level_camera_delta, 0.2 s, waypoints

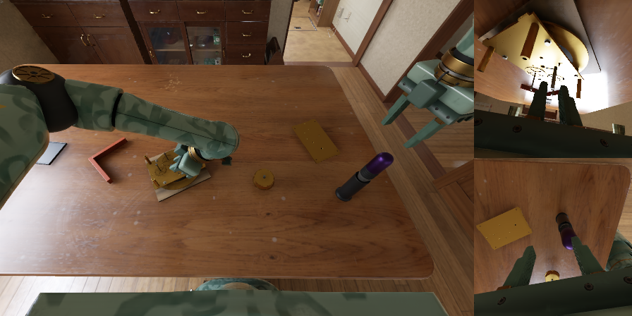R 344 284 269, 0 100 0, 25 0 -97, 56. L -178 454 296, -69 71 16, -22 1 -98, 18. Base. Head 0 55. Camera 533, 0 82 57, 100 0 0

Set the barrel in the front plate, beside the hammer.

R500500500 L506481499500500500540 B500500500
